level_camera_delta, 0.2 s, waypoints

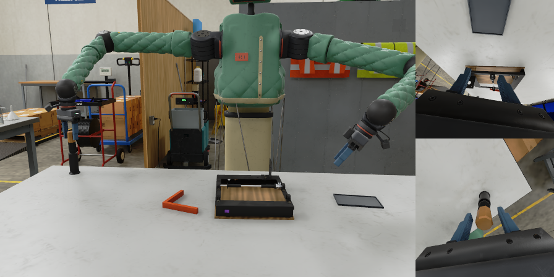R -608 305 1457, 0 100 -1, -84 0 54, 56. L 454 321 1127, -53 82 20, -36 -1 -93, 60. Camera 475, 0 21 98, 100 0 0

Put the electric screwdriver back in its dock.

R501462500 L500500500500500500500
